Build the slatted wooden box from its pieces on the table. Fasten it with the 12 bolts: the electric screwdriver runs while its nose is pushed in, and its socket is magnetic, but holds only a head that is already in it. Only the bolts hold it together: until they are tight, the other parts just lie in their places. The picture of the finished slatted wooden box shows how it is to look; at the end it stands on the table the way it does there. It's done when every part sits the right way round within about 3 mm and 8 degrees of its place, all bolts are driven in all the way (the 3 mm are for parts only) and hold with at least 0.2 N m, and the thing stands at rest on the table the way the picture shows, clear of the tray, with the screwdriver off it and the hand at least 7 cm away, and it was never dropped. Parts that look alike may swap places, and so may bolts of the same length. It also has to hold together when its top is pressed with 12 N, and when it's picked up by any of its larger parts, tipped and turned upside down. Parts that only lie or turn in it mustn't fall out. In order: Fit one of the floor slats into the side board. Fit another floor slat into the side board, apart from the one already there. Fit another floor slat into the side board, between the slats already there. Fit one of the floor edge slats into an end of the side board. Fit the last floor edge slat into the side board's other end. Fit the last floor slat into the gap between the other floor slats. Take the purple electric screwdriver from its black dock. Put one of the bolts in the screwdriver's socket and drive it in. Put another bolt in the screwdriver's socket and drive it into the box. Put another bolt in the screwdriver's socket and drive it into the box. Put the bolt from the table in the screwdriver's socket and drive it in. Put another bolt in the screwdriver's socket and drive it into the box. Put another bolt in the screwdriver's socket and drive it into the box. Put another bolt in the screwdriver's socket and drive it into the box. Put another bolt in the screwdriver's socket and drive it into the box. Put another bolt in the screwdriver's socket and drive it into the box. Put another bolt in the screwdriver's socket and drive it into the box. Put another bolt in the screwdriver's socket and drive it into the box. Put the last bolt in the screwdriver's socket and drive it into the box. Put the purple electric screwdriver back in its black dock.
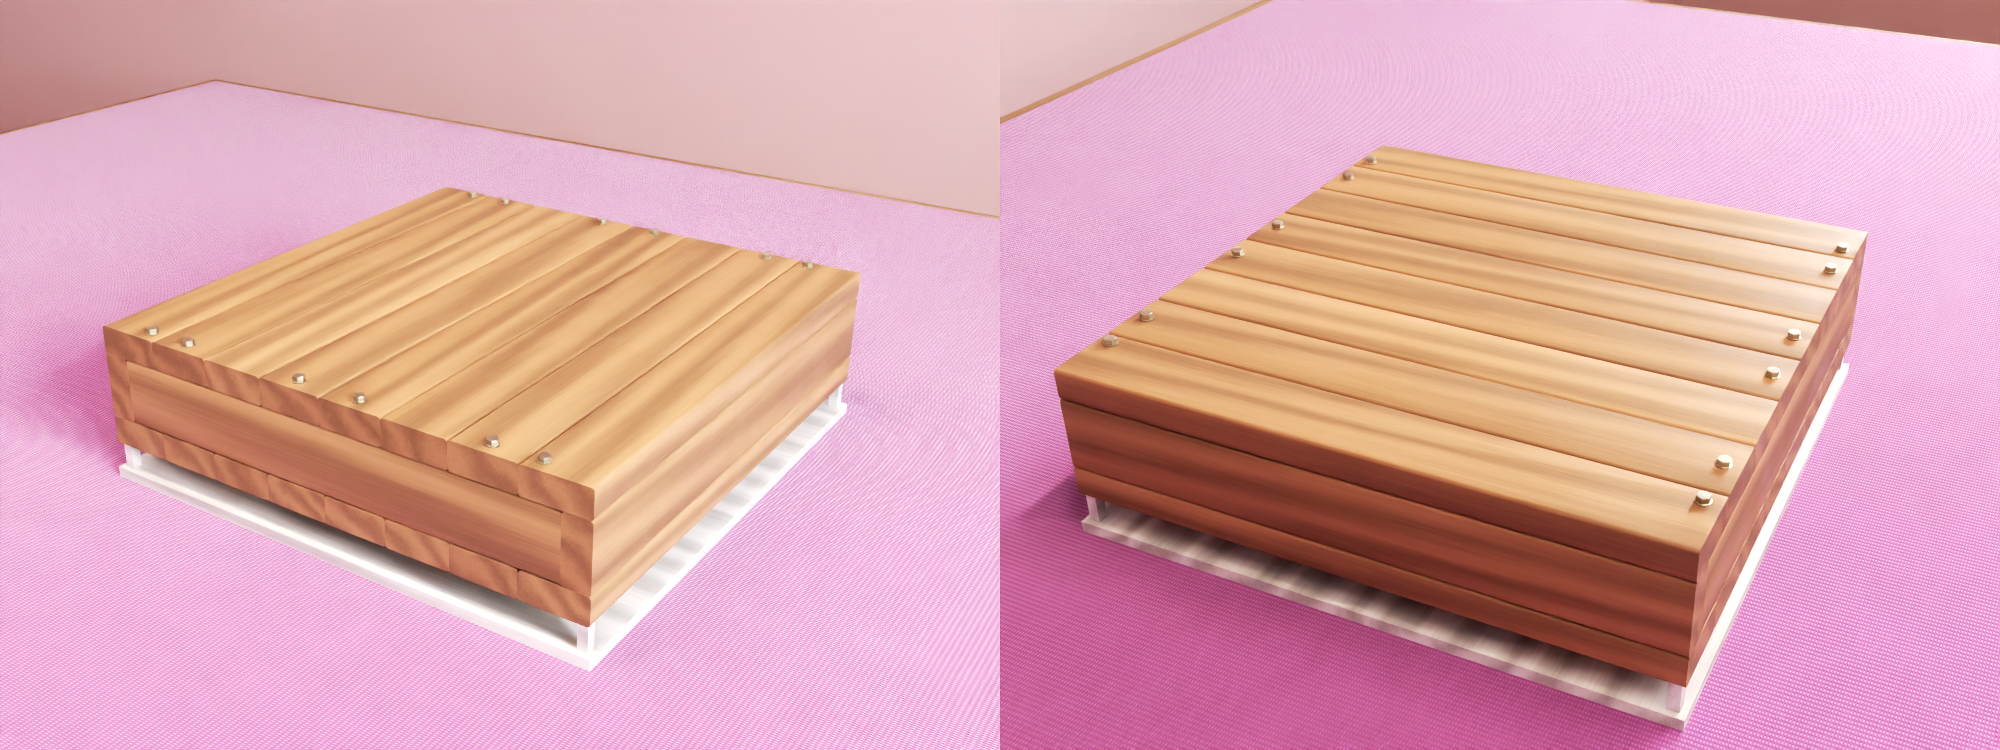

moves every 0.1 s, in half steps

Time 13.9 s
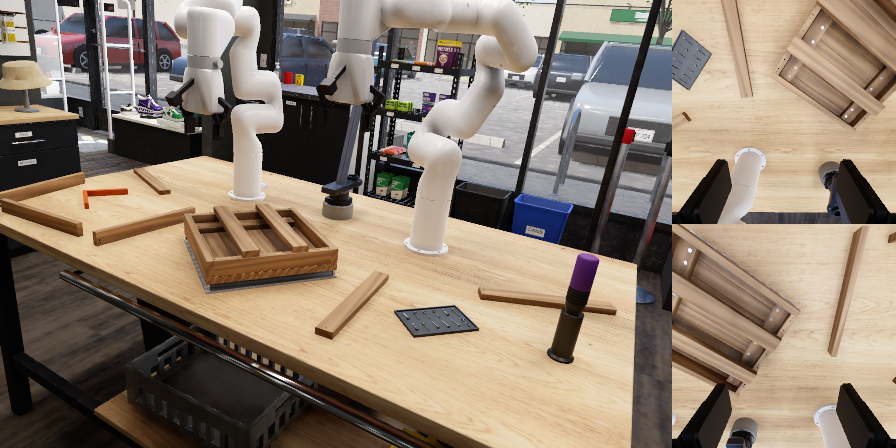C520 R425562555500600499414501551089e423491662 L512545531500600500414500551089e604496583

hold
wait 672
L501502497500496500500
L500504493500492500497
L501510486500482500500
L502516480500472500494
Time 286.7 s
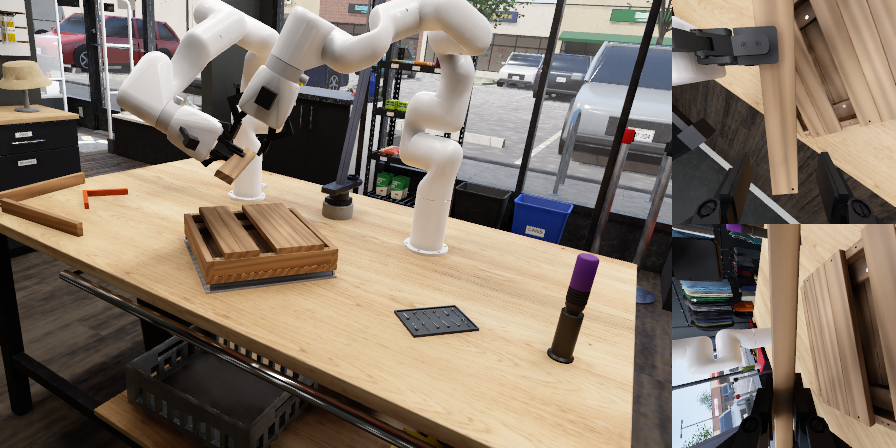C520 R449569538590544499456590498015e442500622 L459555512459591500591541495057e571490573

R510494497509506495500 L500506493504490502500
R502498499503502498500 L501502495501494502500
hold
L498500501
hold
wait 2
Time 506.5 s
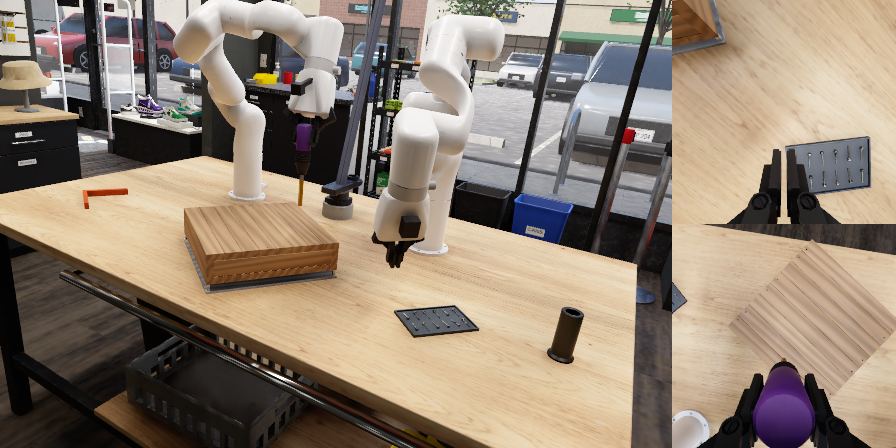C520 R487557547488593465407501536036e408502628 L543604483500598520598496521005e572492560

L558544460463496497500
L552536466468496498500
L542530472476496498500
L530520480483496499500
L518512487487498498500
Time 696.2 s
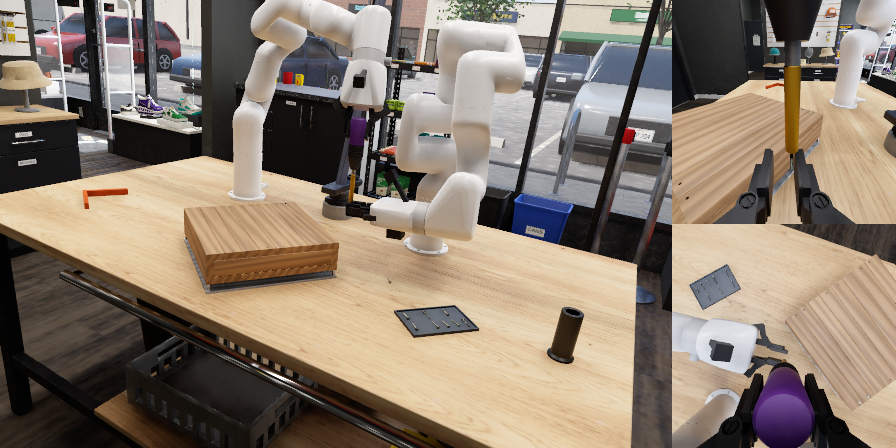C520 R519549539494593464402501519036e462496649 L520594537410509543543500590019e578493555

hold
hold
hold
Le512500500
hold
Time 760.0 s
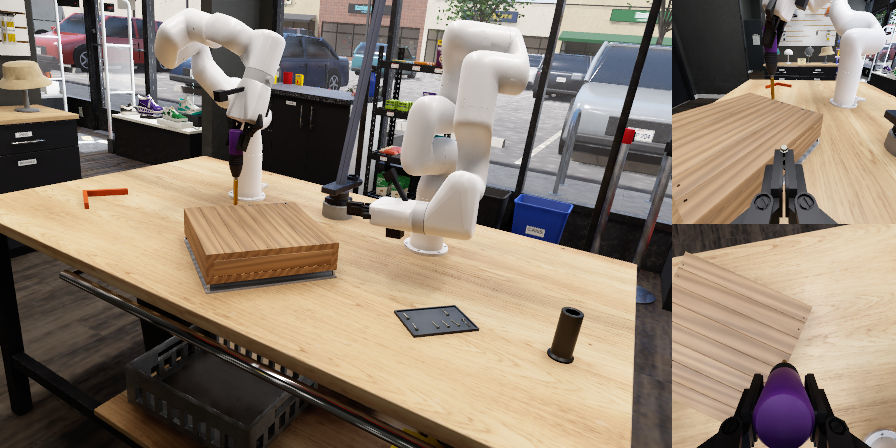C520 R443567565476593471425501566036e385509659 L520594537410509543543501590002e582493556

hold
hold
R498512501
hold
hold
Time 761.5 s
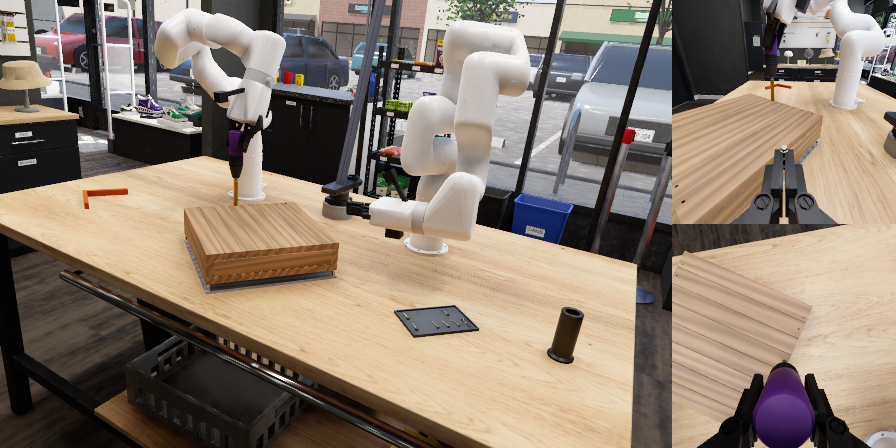C520 R443567565476593471425501566036e385509659 L520594537410508543543500590002e582493555

Re492508498
R499512503
hold
hold
hold
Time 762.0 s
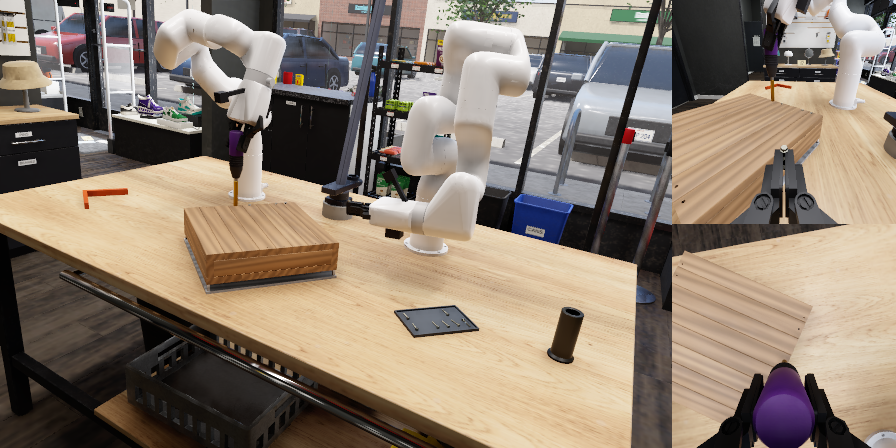C520 R444567565476592471424501566036e384510658 L520594537410508543543500590002e582493555

hold
hold
hold
hold
hold
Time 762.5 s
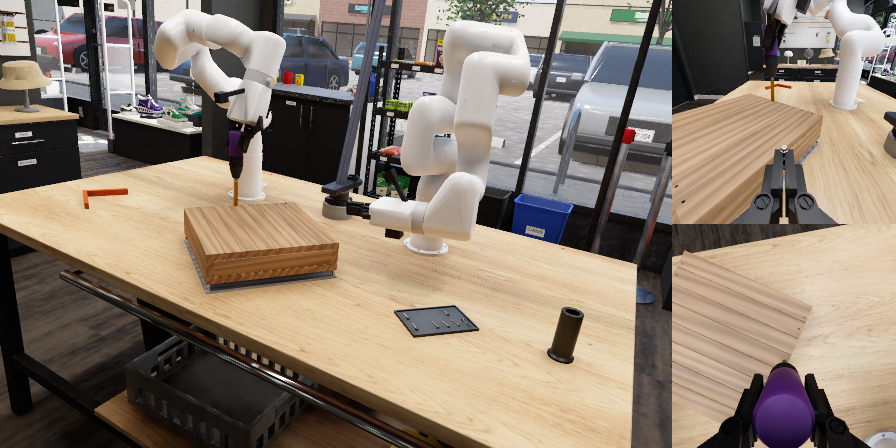C520 R444568565476592471425501566036e384510658 L520594537410508543543500590002e582493555

hold
hold
hold
hold
hold
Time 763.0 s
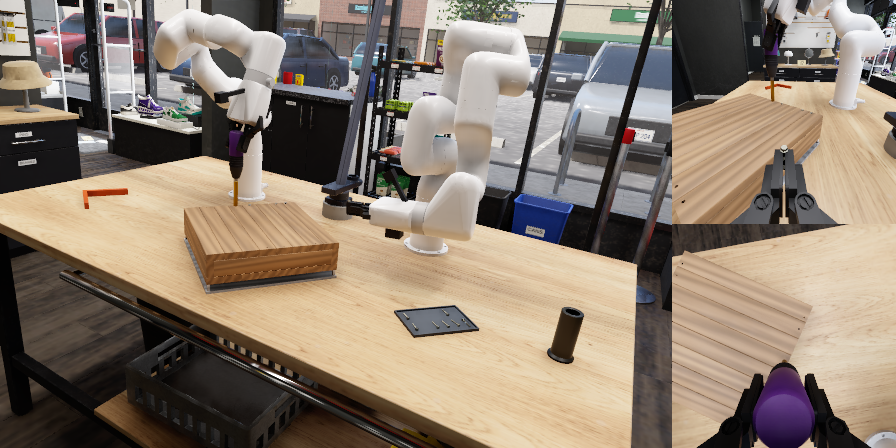C520 R444568565476592471424501566036e384510658 L520594537410508543543500590002e582493555

hold
hold
hold
hold
hold
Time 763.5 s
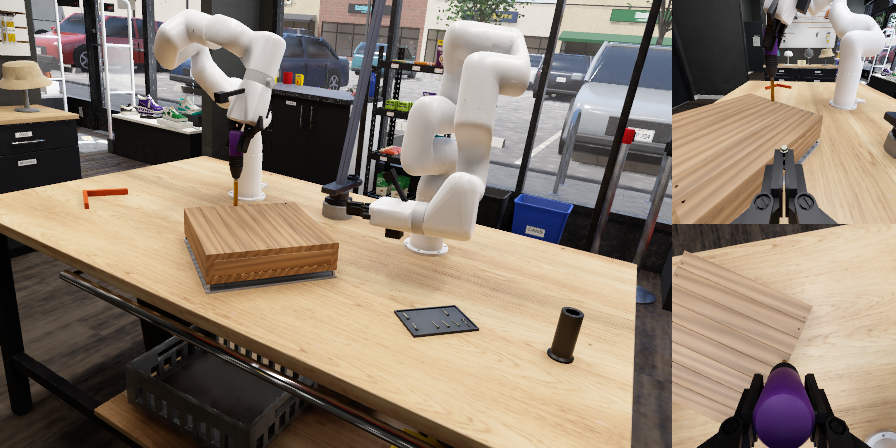C520 R444568565476592471424501566036e384510658 L520594537410508543543500590002e582493555

hold
hold
hold
hold
hold
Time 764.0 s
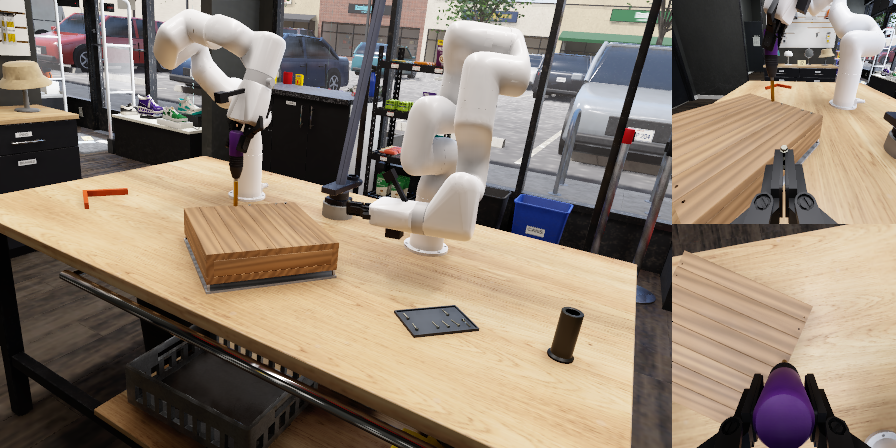C520 R444568565476592471424501566036e384510658 L520594537410508543543500590002e582493555

hold
hold
hold
hold
hold
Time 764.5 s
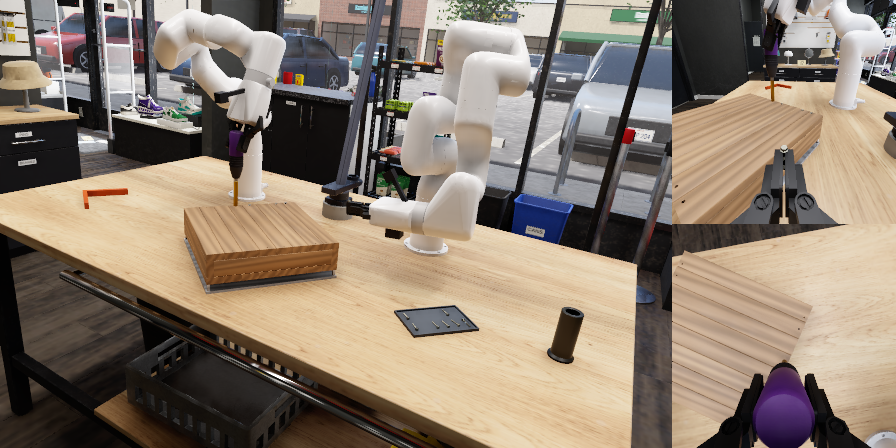C520 R444568565476592471424501566036e384510658 L520594537410508543543500590002e582493555

hold
R498506501
R500500500
R502486499
R506474499500496500500
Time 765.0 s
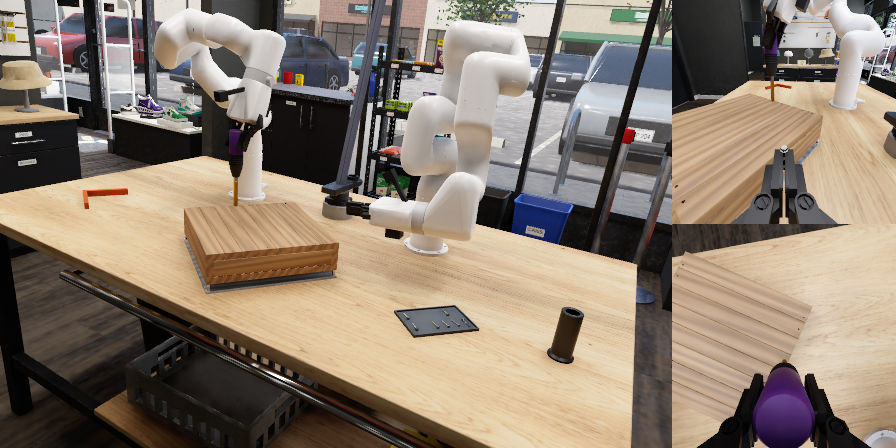C520 R444567565476592471425501566036e385510658 L520594537410508543543500590002e582493555

R519454493499494498500
R536440485501492497500
R549444484500488500500e527478467
R561446481500486500500
R575452478500484500500
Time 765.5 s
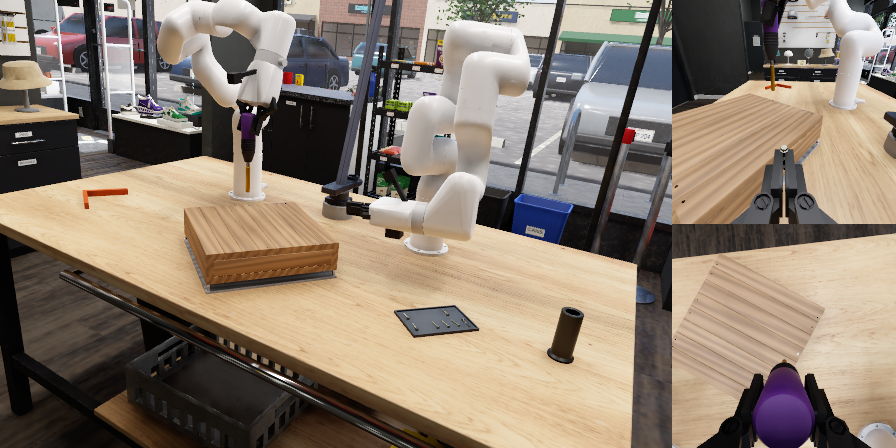C520 R453554562479593469419502559036e390506653 L520594537410508543543500590002e582493555

R585462474500482500500e555468460
R586472469500482500500
R582476466500484500500
R586482464499484498500e566474467
R590488467499482498500
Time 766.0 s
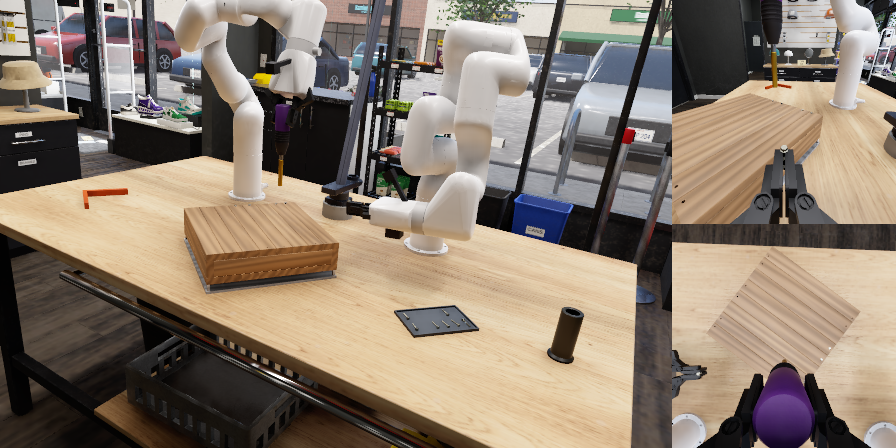C520 R476547554484593467411501546036e406497644 L520594537410508543543500590002e582493555

R587492466499482498500
R592492467497482499500e586480487
R590492467497484499500
R589494469500484500500
R584490472497484499500e661490561
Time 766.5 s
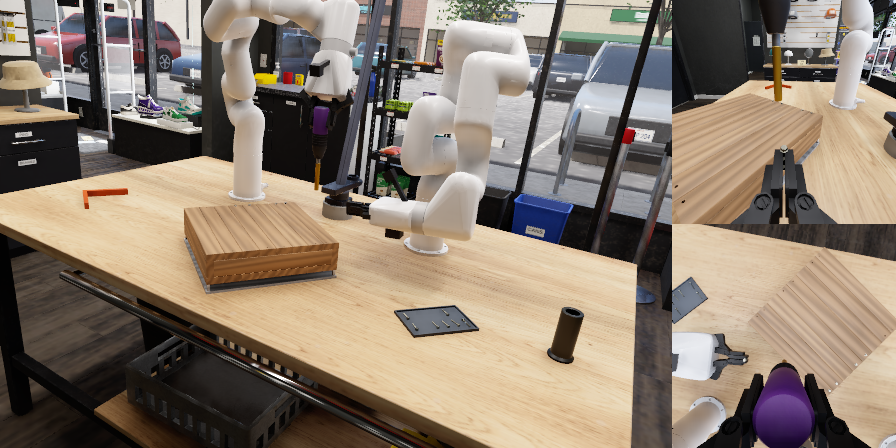C520 R497546546489593465406501533036e432492643 L520594537410508543543500590002e582493555

R579482473495484499500e670508572
R570486469495486499500
R556498468497490499500
R539500479497492499500
R526496484499494498500
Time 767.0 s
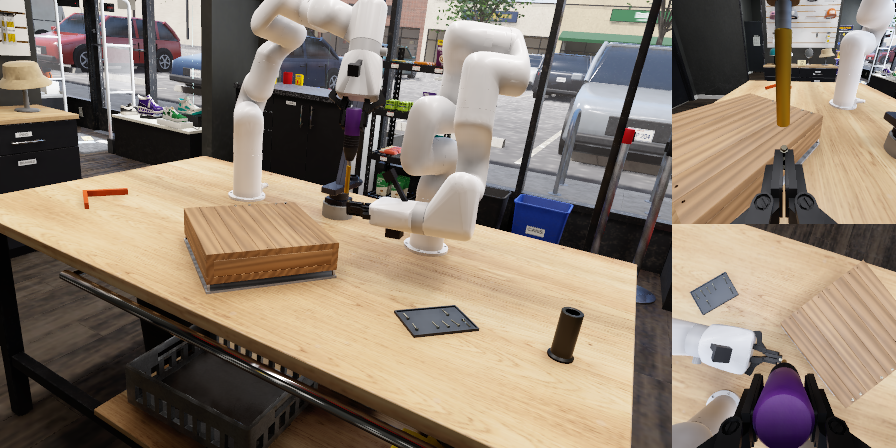C520 R516544540493592462402501520036e463496651 L520594537410508543543500590002e582493555

R511498491
hold
R499498498
hold
hold
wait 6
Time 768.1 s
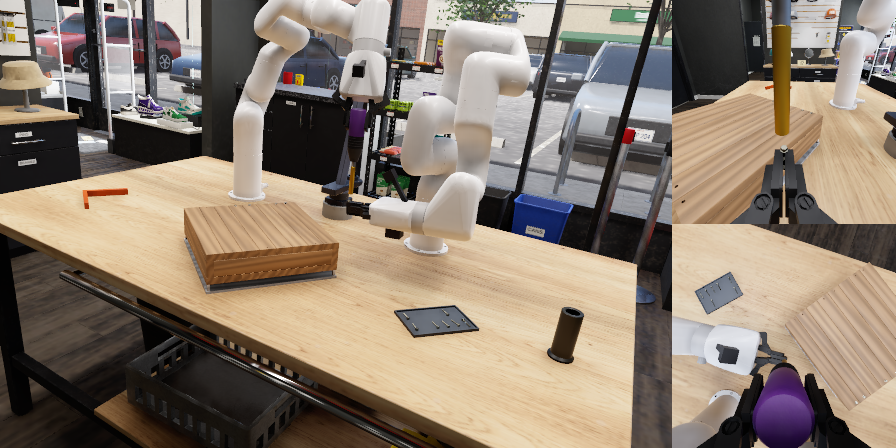C520 R518544539494592462402502519036e464497651 L520594537410508543543500590002e582493555

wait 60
R498502501
R498508504
R498514504
R499516503
R499516503 L500498500
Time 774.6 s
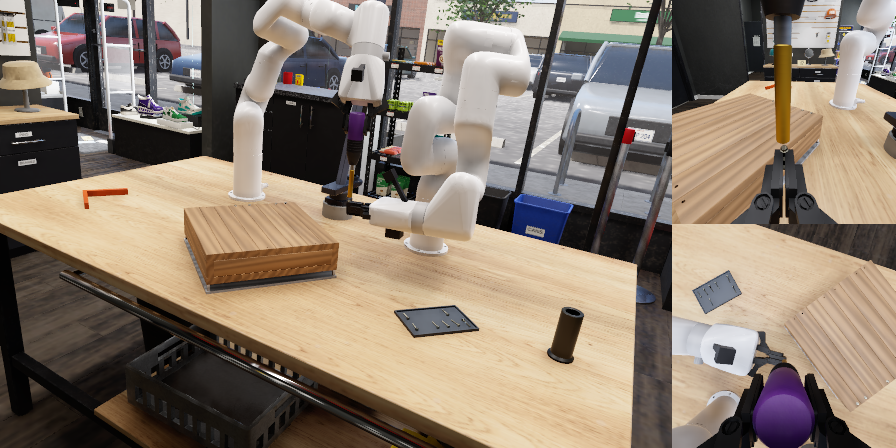C520 R517546539494592462402501520036e463496651 L520594537410508543543500590002e582493555

R499512503
R501506502
R500508500e505502504
R501508502
R501508502
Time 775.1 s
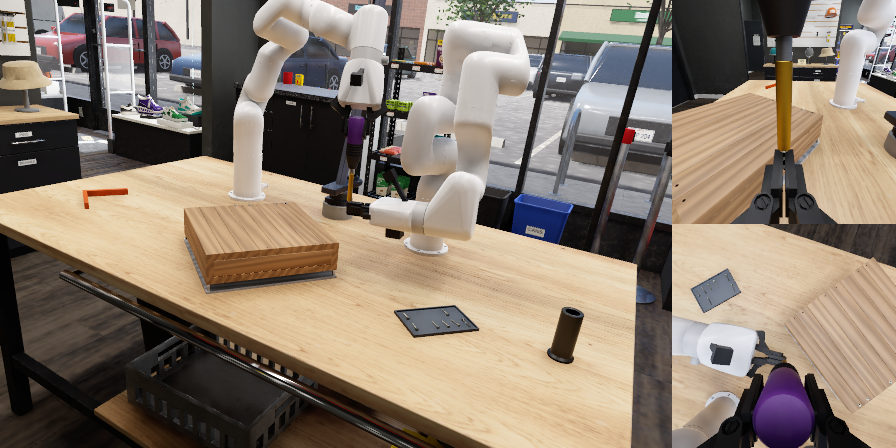C520 R517548539494592462402502519036e463496652 L520594537410509543543500590002e582493555

R501508502
R500510500
hold
R498510501
R498510501
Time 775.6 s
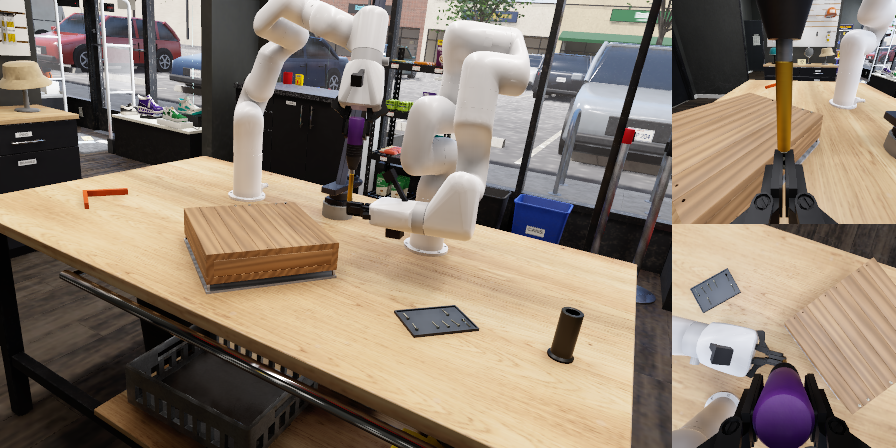C520 R517549539494592462402502519036e463496652 L520594537410509543543500590002e582493555

hold
R500510500
R500510500
R500510500
R500510500
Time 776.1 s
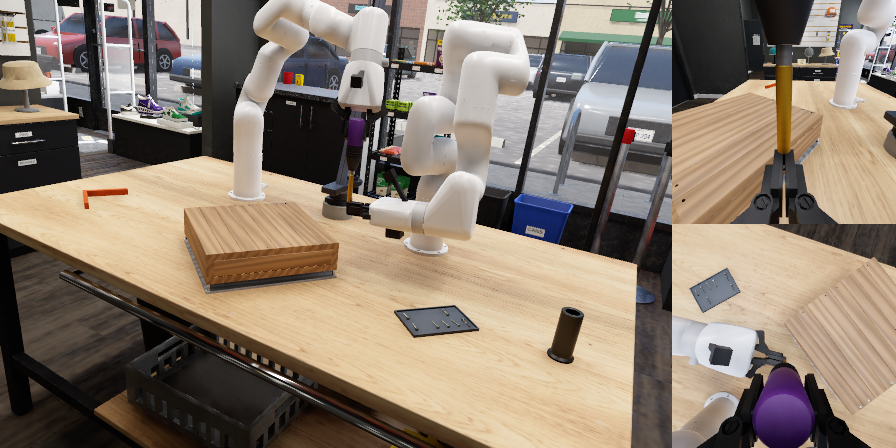C520 R517549539494592462402501519036e464496652 L520594537410509543543500590002e582493555

R500508500
R501504502
R498500501
R498498501
hold
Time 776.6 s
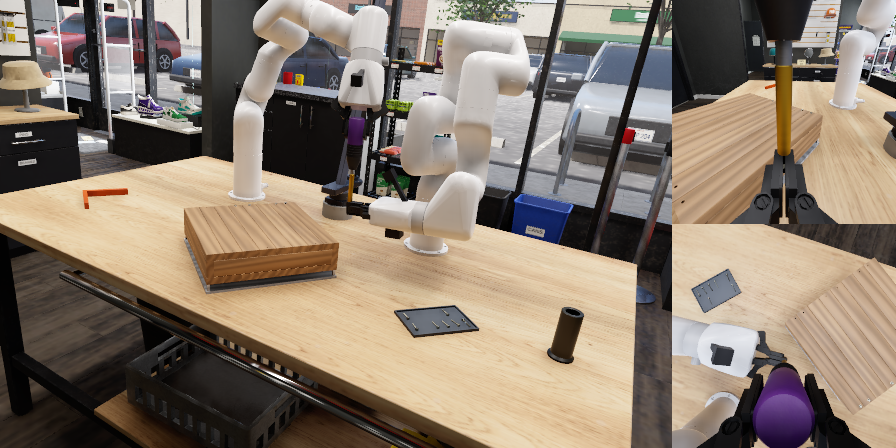C520 R517549539494592462402502519036e463496651 L520594537410508543543500590002e582493555

hold
hold
R498502501
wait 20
L500500500500500500514
L500500500500500500504
hold
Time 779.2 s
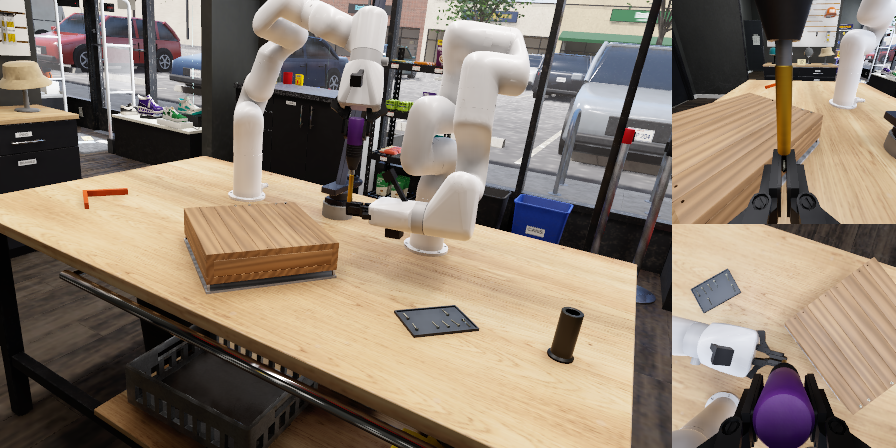C520 R517549539494592462402502519036e463496651 L520594537410509543543500590008e582493555

hold
hold
hold
hold
Le513502499
hold
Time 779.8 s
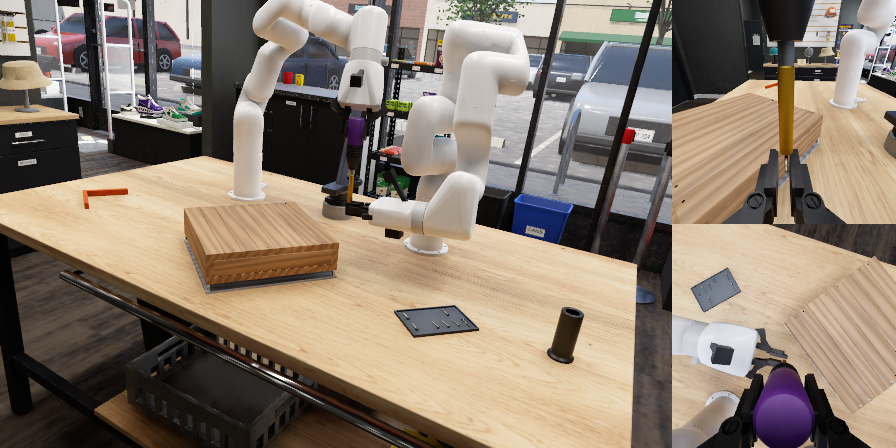C520 R517549539495593463402502519036e463496651 L520594537410509543543500590010e582493555

L504498500
R499494498 L508498498
R493490500 L516498492498500501500
R487480501500504500500 L522498486494502501500
R477468505499506498500 L528498481487502501500
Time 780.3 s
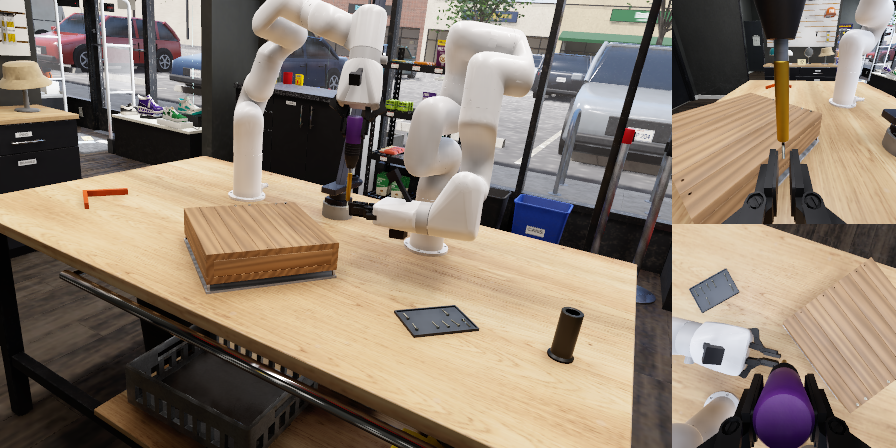C520 R516547539494593463402502520036e462496651 L523594536410509543543502590010e584493555

R460464508500510500500 L533500477476504503500
R443462511502514499500e453484503 L535500476467506504500
R427464511502516499500 L532502471455508504500
R414472513503518501500e369482458 L526504473447512504500
R403484514503520501500e348494443 L521506473442514505500
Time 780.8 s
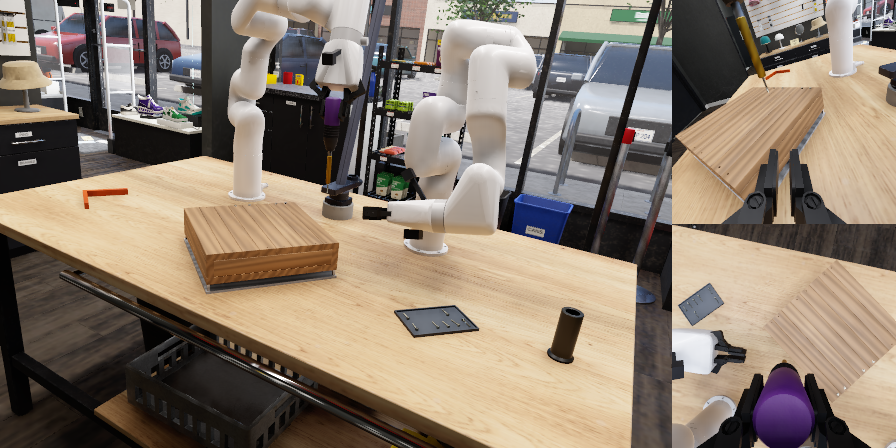C520 R503539541491592463405502530036e443491648 L530594530412519543547527584010e582492559

R404488519502520499500 L519508474440516506500
R410490525502520499500 L518510472440518506500
R405496525503520501500e409516497 L517512471440520506500
R402500524503520501500 L514510473442522505500
R403502522501520502500 L511510472442524505500
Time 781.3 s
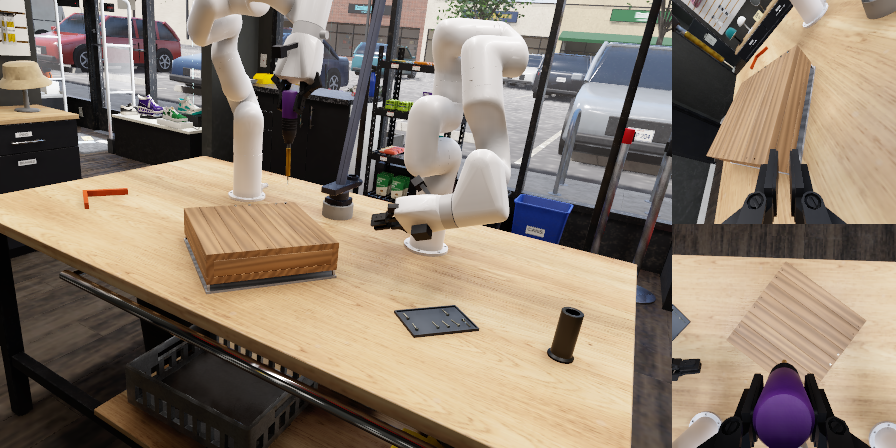C520 R475538547484593467413502549036e414495644 L535597522418539542556570545010e577491563

R407504524501520502500 L512510469444528504500
R405506525500520500500e437522524 L512512469444530504500
R406512522500520500500 L510510470445530503500e477500512
R409518520501520502500 L509510473448532503500
R408526518501520502500 L510512470447534502500
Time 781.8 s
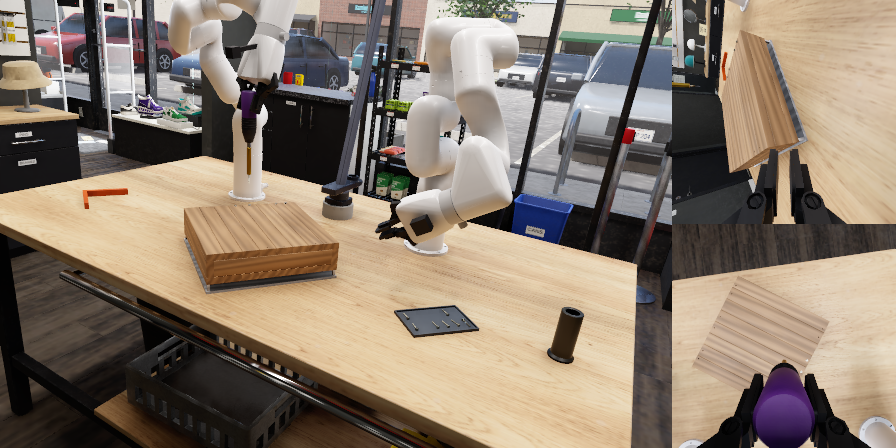C520 R453541552479593470421502562036e398500651 L538599516426554539557582496010e573491566

R412532516498520501500e457524533 L510512470448536503500
R418538515498518501500 L510512470450538502500
R427544514499516503500 L510512470452538501500
R439544511501516502500 L509512469452540499500
R459540509500512500500e483514518 L507512470455542499500
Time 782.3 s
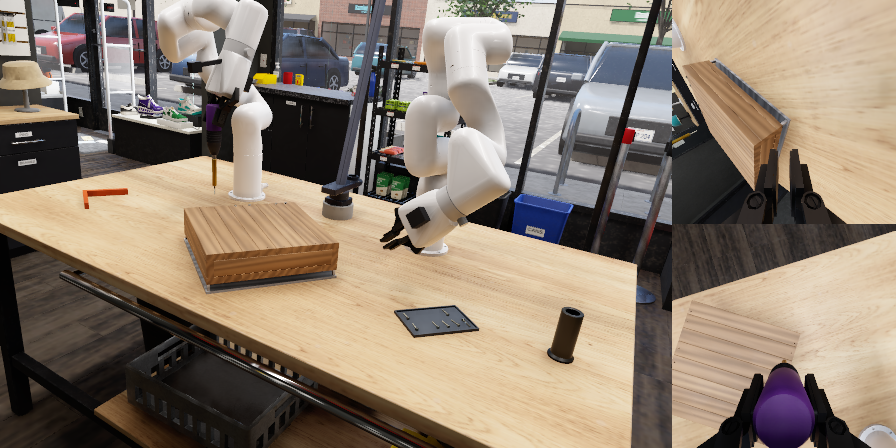C520 R430552556473593474434501575036e389506659 L541603507438571534542566438010e571491567

R475534506498508501500 L506510468457546498500
R484528505 L506512468458546497500
R495516503500502500500 L505512466458548497500
R496506500 L507512470461548498500
L506512468461550498500
